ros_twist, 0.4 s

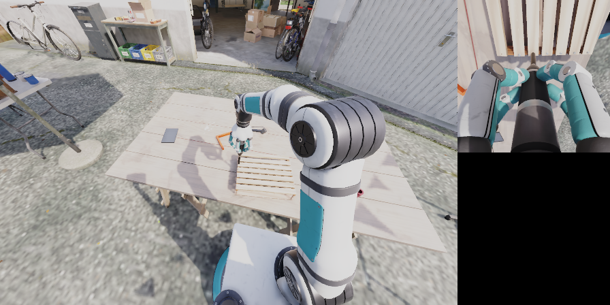R 532 260 979, -6 0 -100, -68 73 4, 28, tips 0 -23 145, 22 -10 145, 16 16 145, -10 18 144, -21 -5 145. Base. Head 13 51. Camera 18 205 1577, 61 14 -78, 22 -97 0

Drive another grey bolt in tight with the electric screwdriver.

twist: {linear: {x: -0.009, y: 0.002, z: 0.007}, angular: {x: 0.00, y: -0.10, z: 0.00}}
gripper: {position: 0.013}
thumb: {thumb_x: 0.000, thumb_y: 0.000, thumb_z: 0.000}
index: {index_x: 0.000, index_y: 0.000, index_z: 0.000}
middle: {middle_x: -0.003, middle_y: 0.000, middle_z: 0.000}
ring: {ring_x: 0.000, ring_y: 0.000, ring_z: 0.000}
little: {little_x: -0.007, little_y: -0.002, little_z: 0.010}
cmd_vel: {linear: {x: 0.000, y: 0.000}, angular: {z: 0.000}}
head: {pan: 0.00, tilt: 0.00}
